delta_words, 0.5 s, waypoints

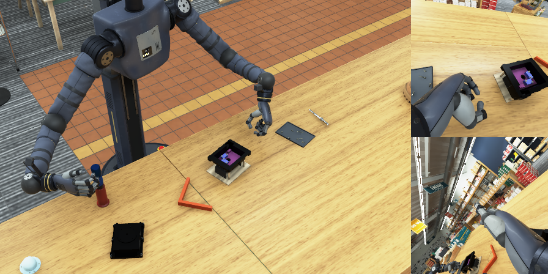R -381 1159 1119, 83 -10 54, 53 -12 -84, 0, tips 65 96 80, 23 80 105, 5 84 111, -13 79 106, -32 68 91. L 186 1338 1510, -63 74 -24, -66 -36 66, 7, tips 17 -31 106, 18 -63 108, 6 -44 74, -10 -40 66, -21 -39 59. Base. Camera 1415, 0 67 74, 100 1 0

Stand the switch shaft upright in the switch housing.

R right 0t500500500i500500500m500500500r500500500 L right 135 down 1 away 105 tipaway 16 ccw 28 tipright 12t500500501i500500500m500500500r500500500l500500501 B500500500
